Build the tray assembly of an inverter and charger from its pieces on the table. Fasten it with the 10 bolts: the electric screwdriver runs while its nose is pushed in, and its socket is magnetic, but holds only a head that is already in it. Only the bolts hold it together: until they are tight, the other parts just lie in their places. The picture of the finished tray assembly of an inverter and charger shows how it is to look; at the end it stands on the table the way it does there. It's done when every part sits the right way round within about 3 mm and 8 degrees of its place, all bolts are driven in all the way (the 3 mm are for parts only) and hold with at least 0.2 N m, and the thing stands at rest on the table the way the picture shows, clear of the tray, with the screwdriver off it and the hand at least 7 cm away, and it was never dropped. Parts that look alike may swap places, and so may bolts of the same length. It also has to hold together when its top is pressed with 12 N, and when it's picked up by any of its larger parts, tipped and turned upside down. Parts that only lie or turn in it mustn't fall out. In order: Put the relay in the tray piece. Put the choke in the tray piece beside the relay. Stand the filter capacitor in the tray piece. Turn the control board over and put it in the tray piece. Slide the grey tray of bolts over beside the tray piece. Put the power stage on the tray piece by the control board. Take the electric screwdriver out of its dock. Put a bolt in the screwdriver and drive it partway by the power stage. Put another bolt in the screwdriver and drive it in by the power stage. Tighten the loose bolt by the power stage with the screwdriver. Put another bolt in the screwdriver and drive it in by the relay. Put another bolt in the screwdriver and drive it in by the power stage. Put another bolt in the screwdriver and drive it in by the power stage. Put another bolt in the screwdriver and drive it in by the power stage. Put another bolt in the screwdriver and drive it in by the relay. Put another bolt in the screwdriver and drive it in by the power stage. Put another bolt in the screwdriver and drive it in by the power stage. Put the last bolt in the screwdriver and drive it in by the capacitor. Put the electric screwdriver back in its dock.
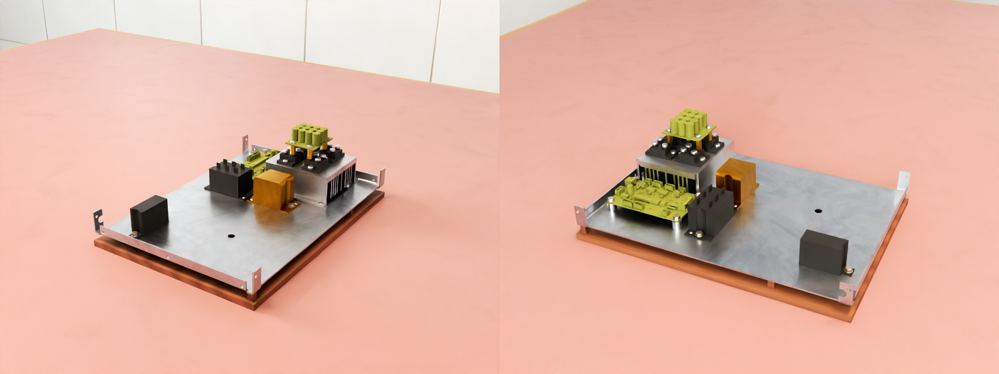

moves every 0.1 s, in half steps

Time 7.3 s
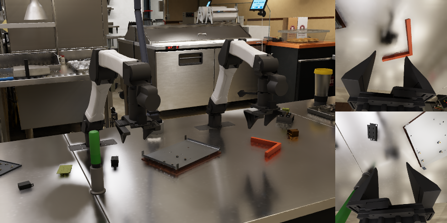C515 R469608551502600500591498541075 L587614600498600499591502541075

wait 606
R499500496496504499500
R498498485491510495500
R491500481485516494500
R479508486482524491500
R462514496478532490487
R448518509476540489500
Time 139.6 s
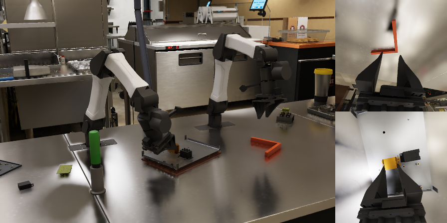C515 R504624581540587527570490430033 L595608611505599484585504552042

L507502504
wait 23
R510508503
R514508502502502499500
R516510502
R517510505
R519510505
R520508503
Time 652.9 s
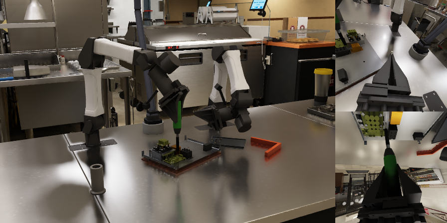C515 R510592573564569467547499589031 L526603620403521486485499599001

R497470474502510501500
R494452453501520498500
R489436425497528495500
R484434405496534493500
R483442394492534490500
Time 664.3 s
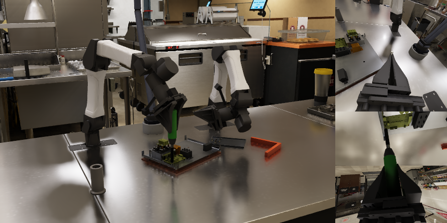C515 R505595553555571456563500578031 L526603620403521486485499599001

R527478485492498490500
R515478490494500490500
R508478492494500492500
R506480491
hold
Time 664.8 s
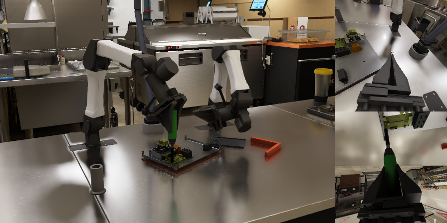C515 R505595553554571456563500578031 L526603620403521486485499599001

R508480494
hold
hold
hold
hold
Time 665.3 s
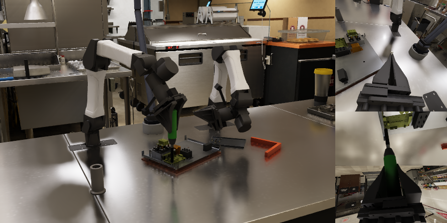C515 R505595553554571456563500578031 L526603620403521486485499599001

hold
hold
hold
hold
hold
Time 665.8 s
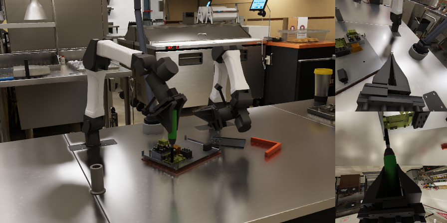C515 R505595553554571456563500578031 L526603620403521486485499599001

hold
hold
hold
hold
hold
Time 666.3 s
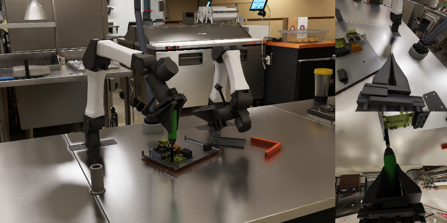C515 R505595553554571456563500578031 L526603620403521486485499599001

hold
hold
hold
hold
hold
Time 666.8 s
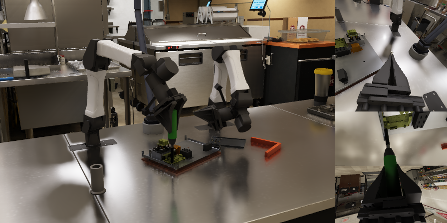C515 R505595553554571456563500578031 L526603620403521486485499599001

hold
hold
hold
hold
hold
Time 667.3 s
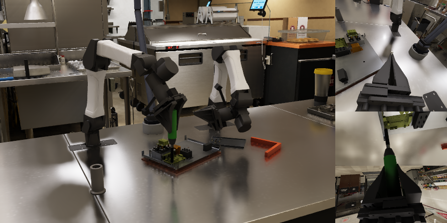C515 R505595553554571456563500578031 L526603620403521486485499599001

hold
hold
R510478492
R513472489492500490500
R513474491494500492500
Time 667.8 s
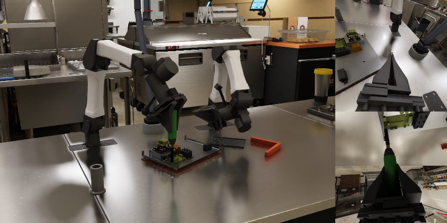C515 R505595553554571456563500578031 L526603620403521486485499599001

R501498502500500500500
R489524511506500508500
R478554519514500518500
R468580525520500526500
R459594530524500533500
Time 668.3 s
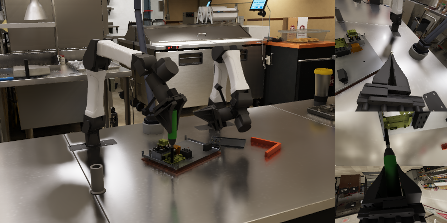C515 R505596553554572457563499578031 L526603620403521486485499599001

R451600534527500536500
R449600536
hold
R449594536525500536500
hold
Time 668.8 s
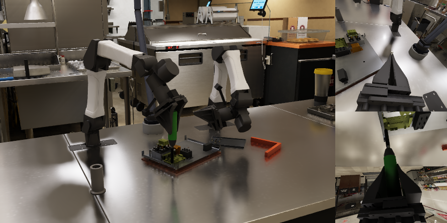C515 R505597553554573457563499578031 L526603620403521486485499599001

hold
hold
hold
R449594534
hold
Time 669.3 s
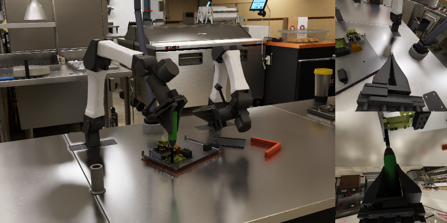C515 R505598553554573457563499578031 L526603620403521486485499599001

hold
hold
R451592534
hold
R451592534
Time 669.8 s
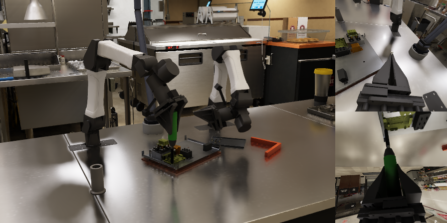C515 R505598553554573457563499578031 L526603620403521486485499599001

R452592532
hold
hold
hold
R453590535
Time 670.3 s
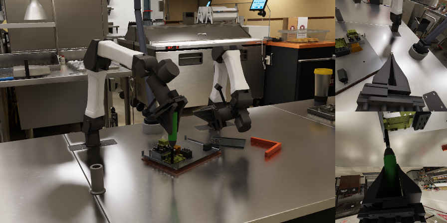C515 R505598553554573458563499578031 L526603620403521486485499599001

hold
hold
R454588533
hold
hold
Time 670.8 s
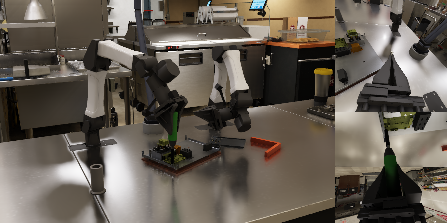C515 R505598553554573458562499578031 L526603620403521486485499599001

hold
R454588531524502533500
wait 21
R456586532
R466560526517502523500
R481518516506500508500
R495476505497500495500
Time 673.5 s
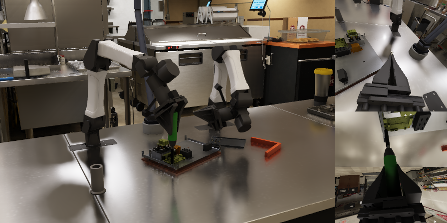C515 R505598553554573458562500578031 L526603620403521486485499599001

R508438494488500482500
R515418492484500475500
R517404490481500472500
R514402493479500469500
R508406500481500472500
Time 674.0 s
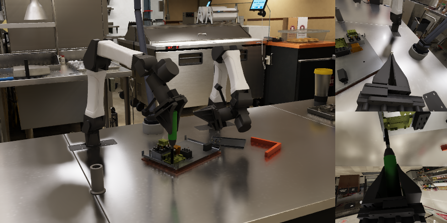C515 R505595553554572456562500578031 L526603620403521486485499599001

R503418505485498477500
R501440511493496486500
R508462517499492496500
R518464526502488499500
R531436546498482493500
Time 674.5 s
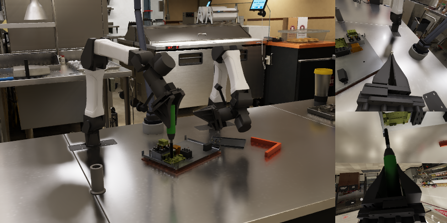C515 R504591554556570456562500579031 L526603620403521486485499599001

R551396572492474485500
R564380598489466478500
R567378620487460478500
R560378630487458478500
R548378635489458478500
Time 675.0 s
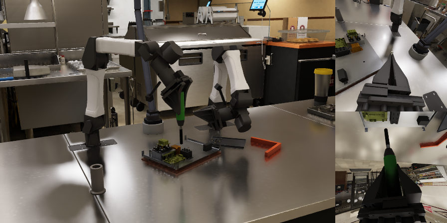C515 R515581570565567465547500588031 L526603620403521486485499599001

R536376636490458477500
R527376638490458475500
R516378641490458475500
R510380646492458475500
R504380646495460474500
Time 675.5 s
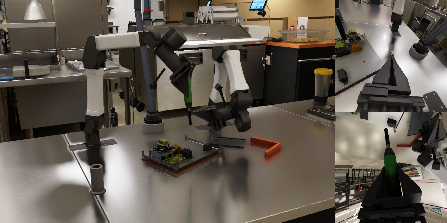C515 R522570596575563481524501597031 L526603620403521486485499599001

R498378645495460472500
R496378636499466466500
R500378620502472461500
R501400596506480464500
R503434565506488471500
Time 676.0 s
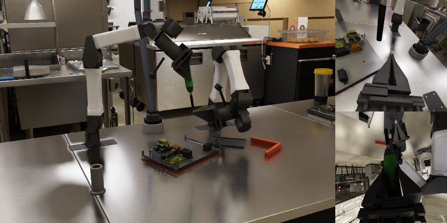C515 R524560621582557498502500600031 L526603620403521486485499599001

R504452540506494477500
R507460521
R508464510
hold
hold
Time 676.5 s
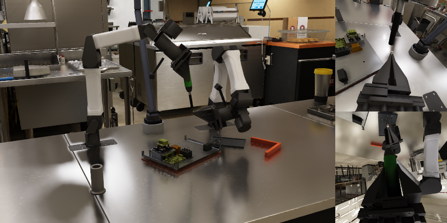C515 R523562626582558502499499600031 L526603620403521486485499599001

hold
hold
R509444506
hold
hold
hold
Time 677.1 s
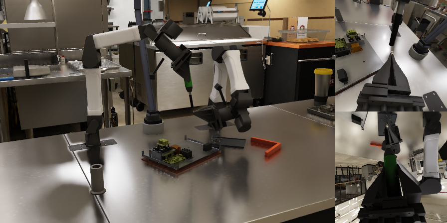C515 R523562626582557502498499600031 L526603620403521486485499599001

hold
hold
hold
hold
L501498496
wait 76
R509448505
R511450505503502474500
R511454507
R510458509
R508456510502502476500
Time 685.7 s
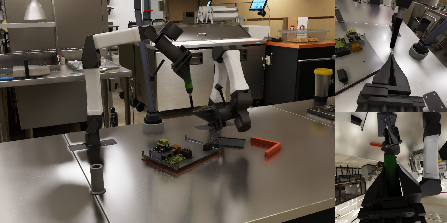C515 R523564627582557502498499600031 L526603620403521486485499599001

R508454510
R508450508
R507450506
R510448503
hold
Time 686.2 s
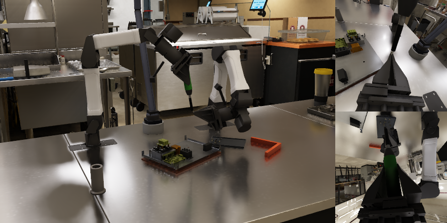C515 R523565628582557502497499600031 L526603620403521486485499599001

R513448499
R515450500
R515452500
R513454499
R513456499504504478500
